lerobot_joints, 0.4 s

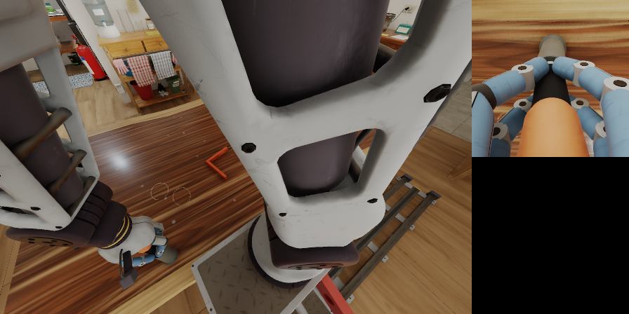R joints -57 15 140 0 28 -31, 470 279 898, -3 -4 -100, 5 100 -4, 2, tips 19 -8 146, 18 10 146, -18 9 146, -18 -8 147. Torso joints 392. Base. Head -34 50. Camera 282 147 1359, 53 -36 -77, -56 -83 0
{"j1.pos": -56.9, "j2.pos": 14.8, "j3.pos": 139.9, "j4.pos": 0.4, "j5.pos": 28.0, "j6.pos": -30.5, "grip.pos": 2, "thumb_x.pos": 18.9, "thumb_y.pos": -8.5, "thumb_z.pos": 146.0, "index_x.pos": 18.4, "index_y.pos": 9.8, "index_z.pos": 146.5, "middle_x.pos": -18.4, "middle_y.pos": 9.0, "middle_z.pos": 146.0, "ring_x.pos": -18.4, "ring_y.pos": -8.3, "ring_z.pos": 146.6, "t1.pos": 392.1, "forward.pos": 0.0, "left.pos": 0.0, "turn_left.pos": 0.0, "pan.pos": -34.1, "tilt.pos": 50.0}

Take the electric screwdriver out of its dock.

{"j1.pos": -56.9, "j2.pos": 13.0, "j3.pos": 139.4, "j4.pos": 0.3, "j5.pos": 30.3, "j6.pos": -30.5, "grip.pos": 0, "thumb_x.pos": 18.5, "thumb_y.pos": 2.1, "thumb_z.pos": 140.8, "index_x.pos": 18.4, "index_y.pos": -9.5, "index_z.pos": 137.4, "middle_x.pos": -18.4, "middle_y.pos": -7.3, "middle_z.pos": 138.0, "ring_x.pos": -18.4, "ring_y.pos": 11.0, "ring_z.pos": 137.9, "t1.pos": 392.2, "forward.pos": 0.0, "left.pos": 0.0, "turn_left.pos": 0.0, "pan.pos": -34.0, "tilt.pos": 50.0}
